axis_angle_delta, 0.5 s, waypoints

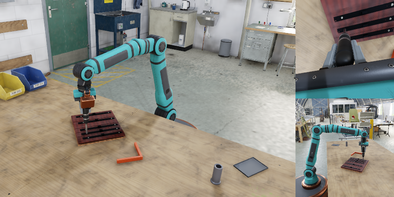R 769 -133 171, 1 0 -100, -81 58 -1, 32. Base. Camera 1671 808 858, -77 -47 -43, -54 84 5

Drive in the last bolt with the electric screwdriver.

position: 0.0 0.0 -0.5; rotation: -0.42 0.90 -0.09 0.4; gripper: 0.0
